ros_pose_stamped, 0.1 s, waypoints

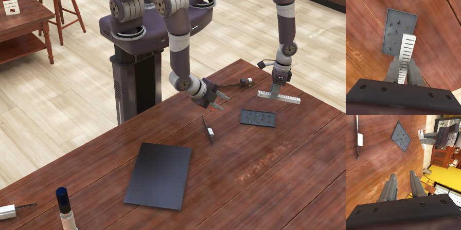R 429 -49 217, 27 71 -65, -3 68 74, 32. L 442 263 105, 0 -18 -98, -66 74 -13, 22. Base. Camera 1261 -1045 1218, -57 52 -64, 67 75 1
right_pose: {position: {x: 0.4286, y: -0.0489, z: 0.2166}, orientation: {x: 0.041, y: 0.906, z: 0.400, w: 0.131}}
right_gripper: {position: 0.0321}
left_pose: {position: {x: 0.4418, y: 0.2630, z: 0.1050}, orientation: {x: 0.349, y: -0.933, z: 0.082, w: 0.032}}
left_gripper: {position: 0.0222}
base: {forward: 0.0000, left: 0.0000, turn_left: 0.000}

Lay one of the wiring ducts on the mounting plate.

right_pose: {position: {x: 0.4360, y: -0.0423, z: 0.2098}, orientation: {x: 0.047, y: 0.900, z: 0.398, w: 0.175}}
left_pose: {position: {x: 0.4466, y: 0.2499, z: 0.1099}, orientation: {x: 0.391, y: -0.915, z: 0.095, w: 0.044}}
left_gripper: {position: 0.0147}
base: {forward: 0.0002, left: 0.0008, turn_left: 0.000}
